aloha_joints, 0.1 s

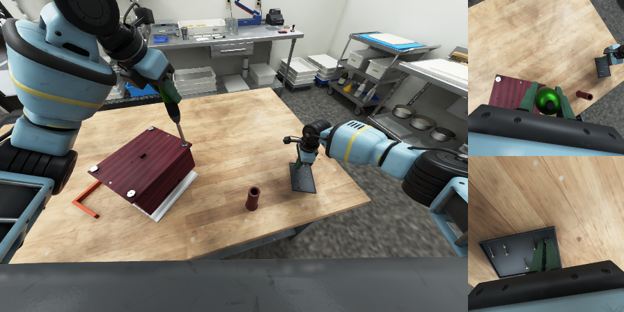R joints 94 35 -92 63 -98 71 -53, 593 -299 776, 0 1 -100, 99 -14 0, 4. L joints 94 25 -35 100 63 -115 23, 559 161 1139, 37 -21 -90, -50 -87 0, 32. Torso joints 443. Base. Camera 170 -1 1351, 64 -1 -76, -1 -100 0
[1.644, 0.440, -0.617, 1.749, 1.098, -2.000, 0.394, 0.29, 1.638, 0.610, -1.613, 1.102, -1.706, 1.244, -0.916, 0.04, 0.443, 0.000, 0.000, 0.000]

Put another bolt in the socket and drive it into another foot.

[1.637, 0.441, -0.620, 1.747, 1.094, -1.995, 0.391, 0.00, 1.640, 0.604, -1.613, 1.098, -1.706, 1.246, -0.914, 0.06, 0.442, 0.000, 0.000, 0.000]
